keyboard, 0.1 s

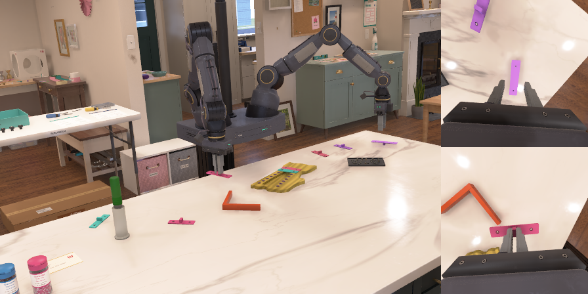R -45 581 1684, 0 100 1, -77 -1 64, 7. L 716 587 2173, 0 100 0, 52 0 85, 42. Base. Camera 1434, -2 28 96, 100 7 0

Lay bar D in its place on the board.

R> d21 w4 x7
